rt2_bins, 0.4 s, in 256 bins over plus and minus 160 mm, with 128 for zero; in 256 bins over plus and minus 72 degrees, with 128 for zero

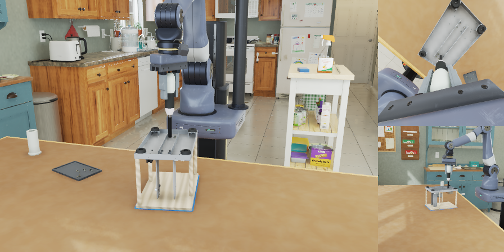R 455 28 285, -1 -2 -100, 91 -42 0, 35. Base. Camera 1422 394 484, -92 -29 -28, -30 95 0

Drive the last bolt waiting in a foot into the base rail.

0 128 128 128 128 128 128 252 128 128 128
